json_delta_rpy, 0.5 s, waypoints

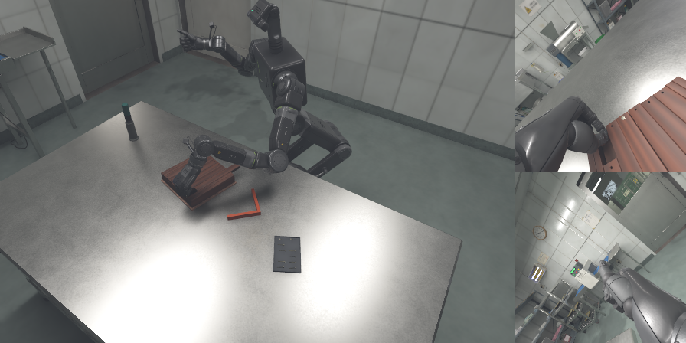R 470 -383 312, 94 34 2, 34 -94 0, 0, tips 54 100 78, 23 46 56, 5 44 53, -12 42 46, -29 43 47. L 575 467 55, 0 -1 -100, -90 -44 0, 0, tips 14 -38 124, 18 -44 123, 7 -45 70, -10 -42 62, -21 -41 56. Base. Camera 575 1463 1059, -21 -70 -68, -96 28 1

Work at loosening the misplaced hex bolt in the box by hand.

{"right": {"position": {"x": 0.2, "y": 1.0, "z": 0.3}, "thumb": {"thumb_x": 0.0, "thumb_y": 0.1, "thumb_z": 0.0}, "index": {"index_x": 0.4, "index_y": 1.6, "index_z": -0.9}, "middle": {"middle_x": 0.0, "middle_y": 1.7, "middle_z": 0.0}, "ring": {"ring_x": -0.1, "ring_y": 1.2, "ring_z": -0.9}, "little": {"little_x": 0.0, "little_y": 0.3, "little_z": -0.2}}, "left": {"position": {"x": -0.1, "y": 3.1, "z": -0.7}, "rotation": {"roll": 0.2, "pitch": 0.1, "yaw": 0.1}, "thumb": {"thumb_x": -7.4, "thumb_y": 2.6, "thumb_z": 0.1}, "index": {"index_x": 6.6, "index_y": -10.6, "index_z": 2.6}, "middle": {"middle_x": 0.0, "middle_y": 0.0, "middle_z": -0.8}, "ring": {"ring_x": -0.1, "ring_y": -0.1, "ring_z": -0.5}, "little": {"little_x": 0.3, "little_y": 0.0, "little_z": -0.4}}, "base": {"forward": -0.1, "left": 0.1, "turn_left": 0.0}}
